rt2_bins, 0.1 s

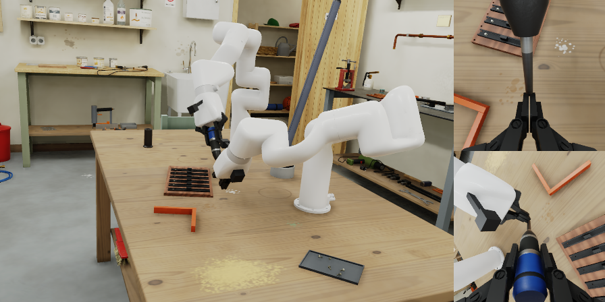R 387 183 219, -2 57 -82, 58 -66 -47, 31. L 380 296 100, 0 -61 -79, -100 0 0, 2. Camera 873 1490 560, -37 -89 -27, -93 36 7

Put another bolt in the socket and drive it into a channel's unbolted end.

0 128 128 128 128 128 128 255 128 127 128 128 128 128 207
